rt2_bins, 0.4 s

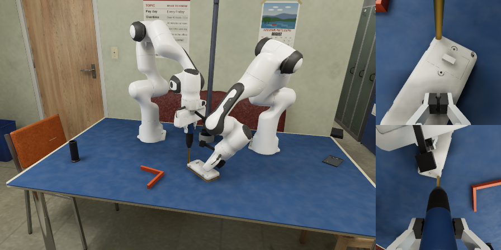R 370 -52 222, 0 0 -100, 87 -49 0, 37. L 394 43 45, -16 -62 -77, -97 24 0, 4. Camera 1489 128 681, -92 -16 -36, -18 98 2

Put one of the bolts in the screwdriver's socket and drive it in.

0 128 128 128 128 128 128 169 128 128 128 128 128 128 233
